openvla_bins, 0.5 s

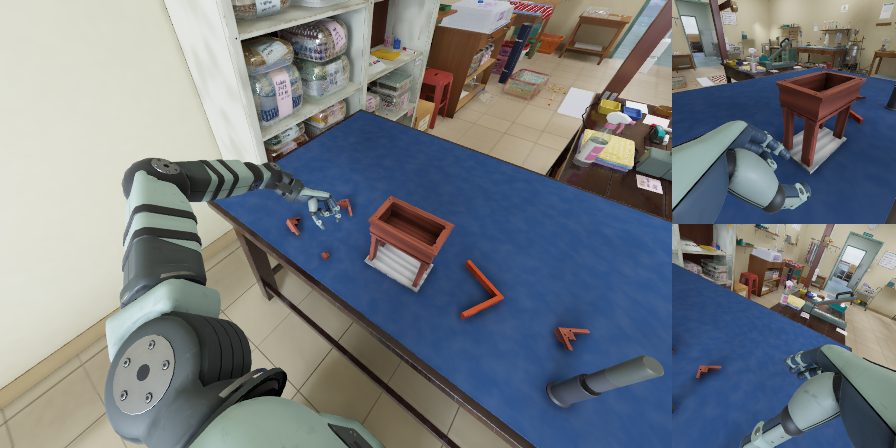R 687 266 242, -39 34 86, 64 -57 52, 81, tips 13 -10 103, 18 89 104, 3 89 105, -11 90 102. L -16 -5 733, 41 91 7, -84 40 -36, 20, tips 12 -16 104, 13 -62 105, 5 -37 63, -9 -34 56. Base. Head 39 48. Camera 1443, 0 -67 -74

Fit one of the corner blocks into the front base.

128 128 128 128 128 128 255 128 128 128 128 128 128 128 128 128 128 128 128 99 157 183 136 124 132 63 128 128 128 128 128 128 128 128 128 128 128 128 128 128 128 128 128
